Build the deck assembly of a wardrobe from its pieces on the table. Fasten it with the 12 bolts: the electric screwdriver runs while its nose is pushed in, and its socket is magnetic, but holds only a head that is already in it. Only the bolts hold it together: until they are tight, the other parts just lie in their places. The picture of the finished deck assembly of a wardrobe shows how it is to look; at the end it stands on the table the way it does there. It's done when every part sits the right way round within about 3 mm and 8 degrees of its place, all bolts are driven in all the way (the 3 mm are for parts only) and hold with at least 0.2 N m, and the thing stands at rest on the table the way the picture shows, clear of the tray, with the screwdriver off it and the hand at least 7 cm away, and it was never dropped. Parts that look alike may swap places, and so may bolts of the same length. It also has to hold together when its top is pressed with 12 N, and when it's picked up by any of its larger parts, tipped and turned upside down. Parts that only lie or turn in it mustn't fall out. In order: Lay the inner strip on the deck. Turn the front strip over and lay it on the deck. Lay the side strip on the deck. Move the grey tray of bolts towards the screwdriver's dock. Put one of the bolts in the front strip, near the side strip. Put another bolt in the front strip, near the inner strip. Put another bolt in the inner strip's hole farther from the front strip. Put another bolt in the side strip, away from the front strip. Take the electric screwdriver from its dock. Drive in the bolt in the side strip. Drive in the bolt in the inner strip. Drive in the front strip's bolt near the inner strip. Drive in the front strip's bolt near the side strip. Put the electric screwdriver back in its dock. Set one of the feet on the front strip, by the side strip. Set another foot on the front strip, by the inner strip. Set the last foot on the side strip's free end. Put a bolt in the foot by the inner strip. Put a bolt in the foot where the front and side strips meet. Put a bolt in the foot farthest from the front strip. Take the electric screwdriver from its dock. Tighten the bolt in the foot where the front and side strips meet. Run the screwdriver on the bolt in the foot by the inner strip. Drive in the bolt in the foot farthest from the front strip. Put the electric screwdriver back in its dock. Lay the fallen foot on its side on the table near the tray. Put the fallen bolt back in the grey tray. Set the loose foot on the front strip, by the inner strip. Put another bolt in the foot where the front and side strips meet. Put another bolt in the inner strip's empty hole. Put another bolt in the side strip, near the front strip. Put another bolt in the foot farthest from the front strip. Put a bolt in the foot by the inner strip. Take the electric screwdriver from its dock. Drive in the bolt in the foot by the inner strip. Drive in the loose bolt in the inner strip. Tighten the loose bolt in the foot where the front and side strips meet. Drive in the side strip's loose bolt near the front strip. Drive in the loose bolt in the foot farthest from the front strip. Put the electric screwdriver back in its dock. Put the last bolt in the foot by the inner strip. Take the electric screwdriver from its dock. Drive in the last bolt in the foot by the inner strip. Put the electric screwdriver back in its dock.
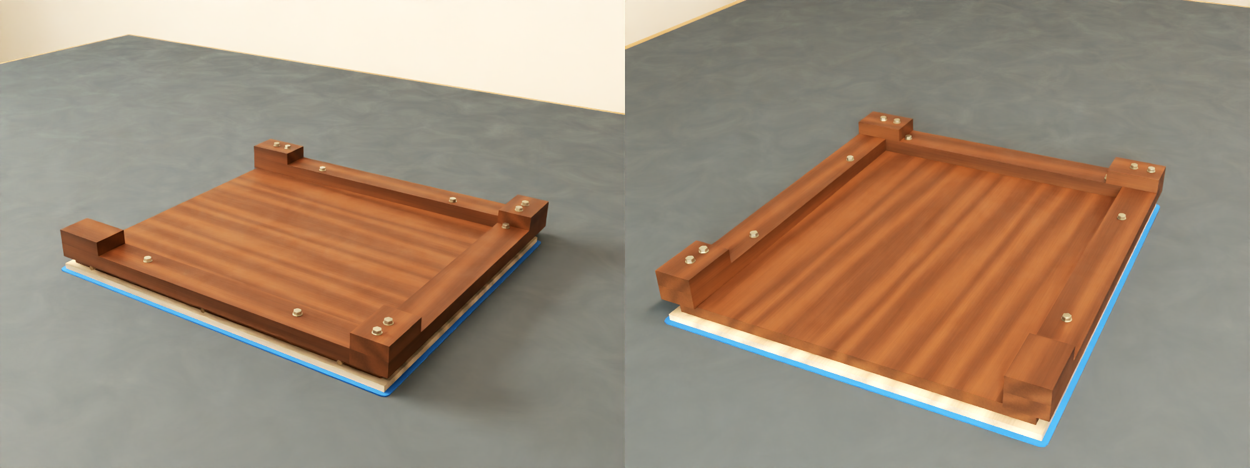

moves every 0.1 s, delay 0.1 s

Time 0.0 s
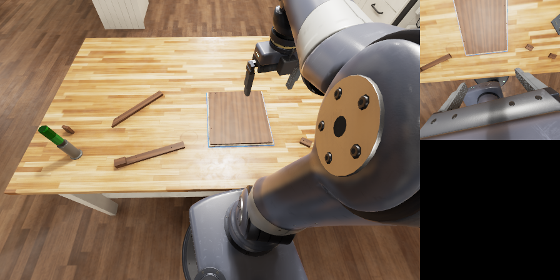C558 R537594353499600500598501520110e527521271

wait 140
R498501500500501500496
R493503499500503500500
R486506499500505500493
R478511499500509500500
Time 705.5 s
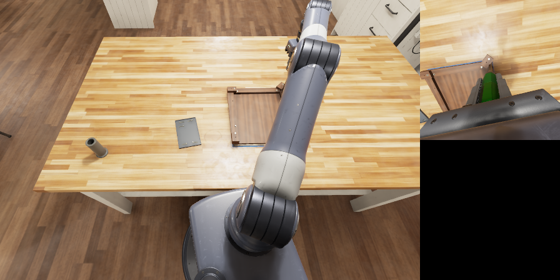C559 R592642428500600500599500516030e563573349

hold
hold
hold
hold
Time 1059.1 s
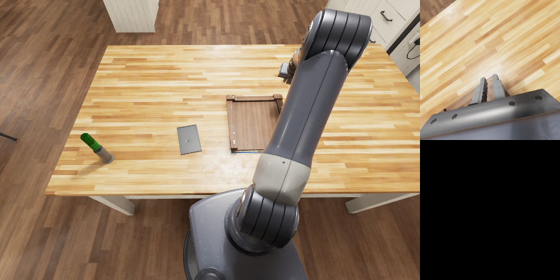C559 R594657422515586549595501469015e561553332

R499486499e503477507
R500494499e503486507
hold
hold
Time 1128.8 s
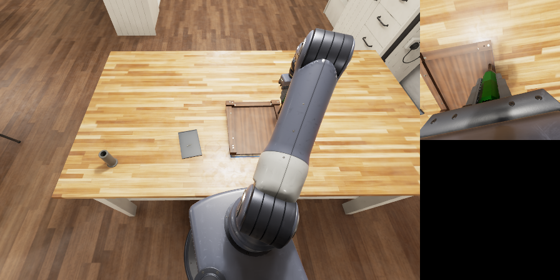C559 R594673409500600499599500515029e566570343

R500493499
R500488499
R500482499
R499482498
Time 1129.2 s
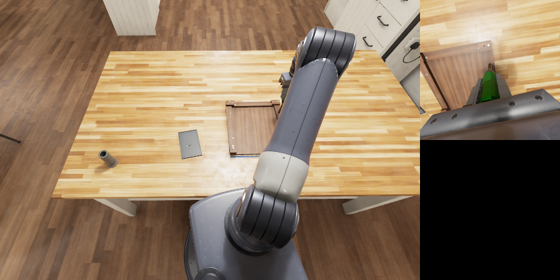C559 R594669408501600499599499515029e565567341

R496484499
R488486501
R479489503
R470492506
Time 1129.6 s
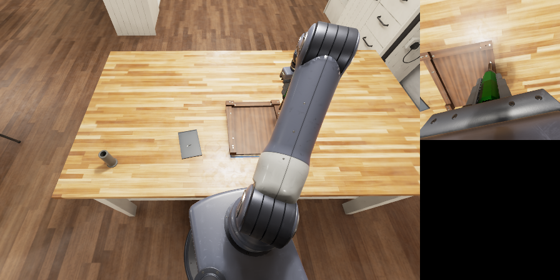C559 R591664409501600499599499515029e563564340

R465495509
R463495510
R463496510
R461496510
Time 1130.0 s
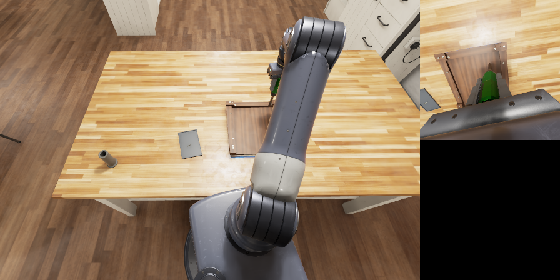C559 R577662412501600499599499515029e556563341

R458497510
R458497509
R456497508
R458497507
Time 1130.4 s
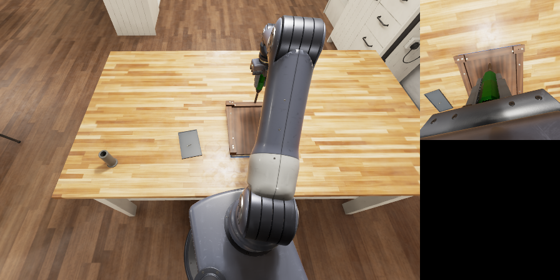C559 R557661418501600499599499515029e544563344

R460498508
R460499509
R462501509
R470504507
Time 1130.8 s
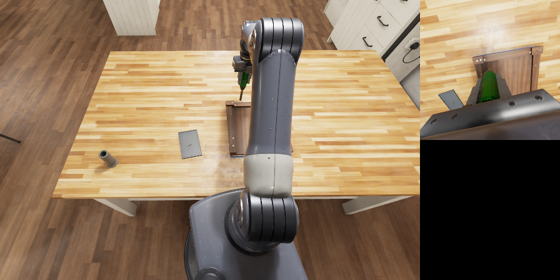C559 R539661421501600499599499515029e536566346

R480506504
R490507502
R496506500
R499505500
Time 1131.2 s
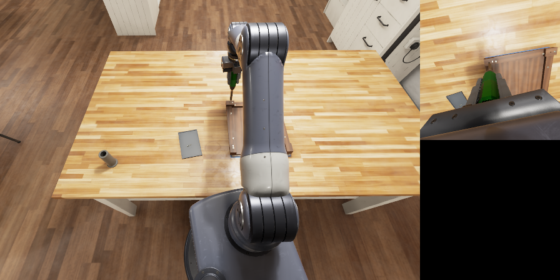C559 R531663423501600499599499515029e533568347

R500503499
R500501499
hold
hold
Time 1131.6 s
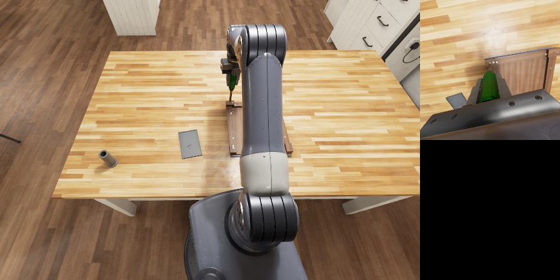C559 R531665423501600499599499515029e533569348

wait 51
R501501500501500501500
R501504500
R501507499
R500507499
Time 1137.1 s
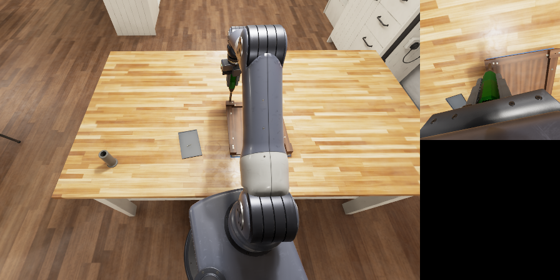C559 R531667424500600500599500515029e533570348

R500508499
R500507499
hold
hold
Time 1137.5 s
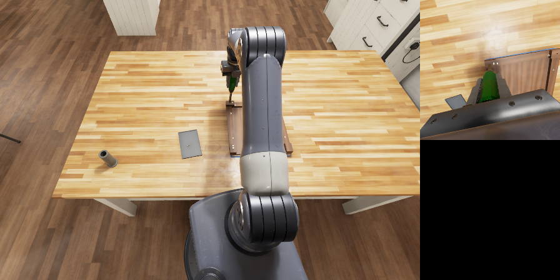C559 R531668424500600499599500515029e533571349

R500504499
R500505499
hold
R500506499
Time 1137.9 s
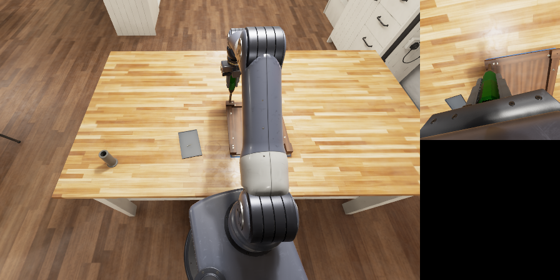C559 R531668424500600499599500515029e533571349

hold
hold
hold
hold
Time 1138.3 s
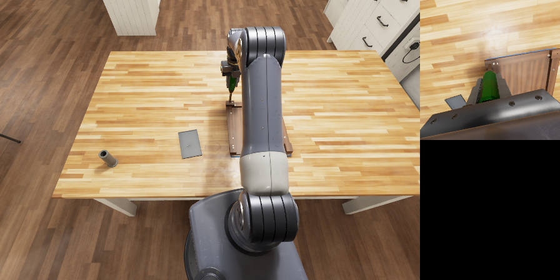C559 R531669424500600499599500515029e533571349

hold
R500506499
hold
hold
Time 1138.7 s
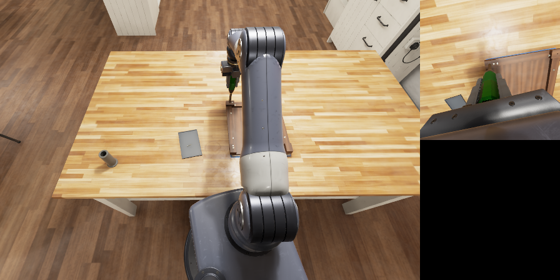C559 R531669424500600499599500515029e533571349

hold
R500506499
hold
hold
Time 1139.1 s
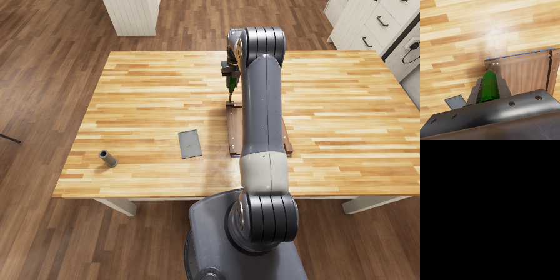C559 R531669424500600499599500515029e533571350

R500506499
hold
hold
R501506499
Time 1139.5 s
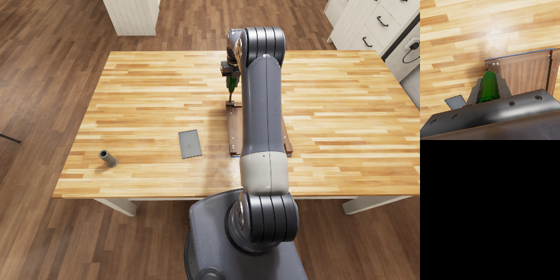C559 R531669424500600499599500515029e533571350

hold
R500506499
R500506499
hold
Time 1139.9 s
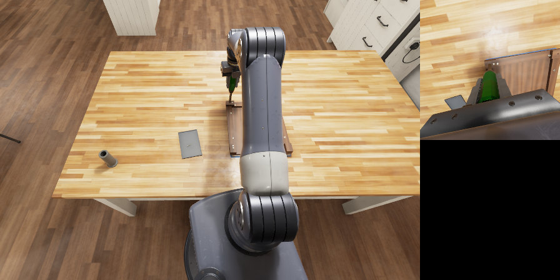C559 R531669424500600499599500515029e533571350

hold
R500506499
hold
R500506499
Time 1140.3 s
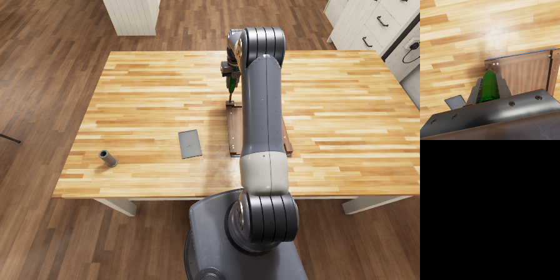C559 R531669424500600499599500515029e533571350

hold
hold
R500506499
hold
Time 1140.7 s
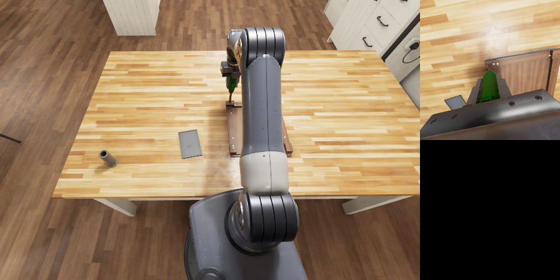C559 R531669424500600499599500515029e533572350

hold
R500506499
hold
hold
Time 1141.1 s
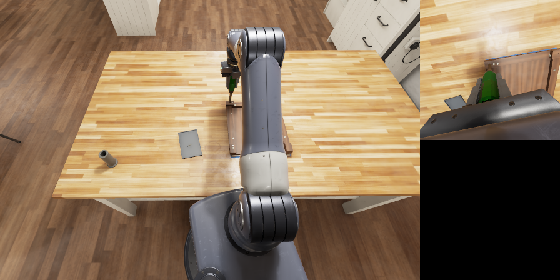C559 R531670424500600499599500515029e533572350

R500506499
hold
hold
R501506499
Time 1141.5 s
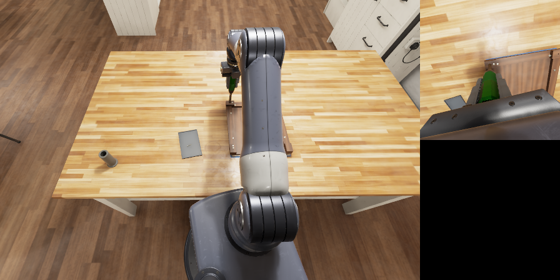C559 R531670424500600499599500515029e533572350

hold
R500506499
R500506499
hold
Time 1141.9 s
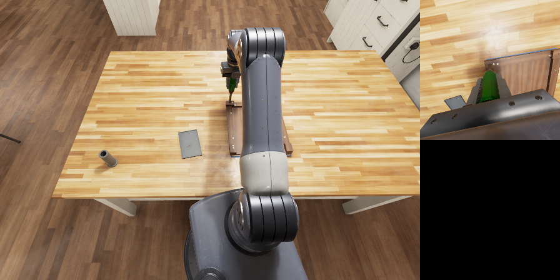C559 R531670424500600499599500515029e533572350

hold
R500506499
hold
hold
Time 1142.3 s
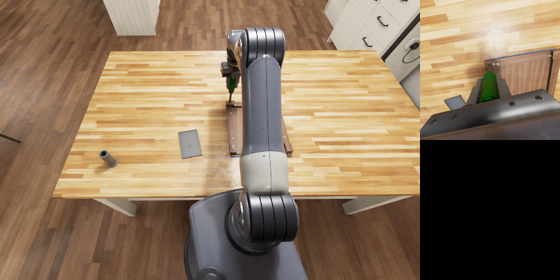C559 R531670424500600499599500516029e533572350

R500507499
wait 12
R500505499
R500504499
R500500499
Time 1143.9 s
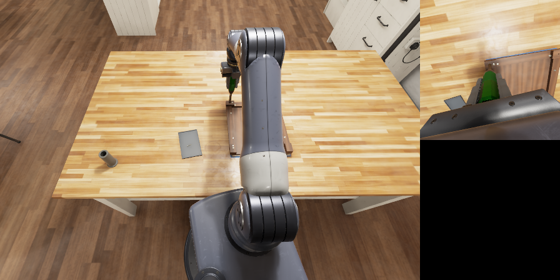C559 R531670424500600499599500515029e533572350

R500495499
R500491498
R500487497
R501483491
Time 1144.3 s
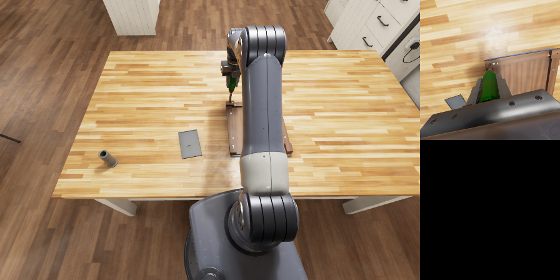C559 R531667423500600500599500515029e533569348

R502485483
R502491475
R502496470
R502501471
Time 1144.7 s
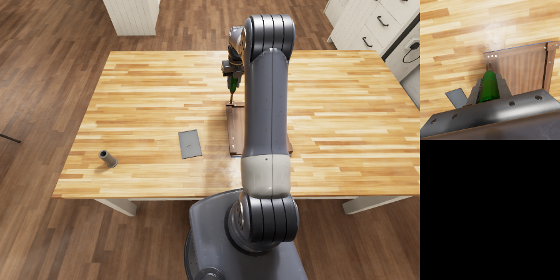C559 R531663415500600500599500515029e533562343

R501504476
R501507485
R501509493
R501508497
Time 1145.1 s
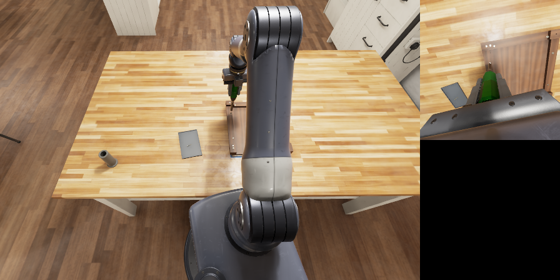C559 R532666407500600500599500515029e534557339

R500505499
R500502499
hold
hold
